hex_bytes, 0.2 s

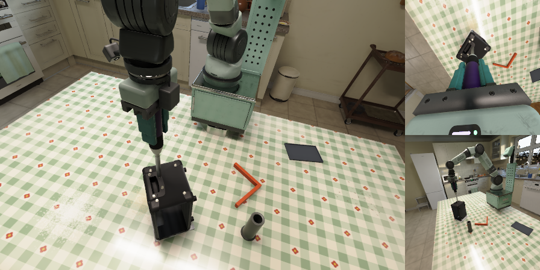R -69 284 290, -1 100 0, 42 1 91, 30. Camera 651, 6 70 71, 100 -9 0

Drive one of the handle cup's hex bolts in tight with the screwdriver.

7FD7FE836800800800FFF
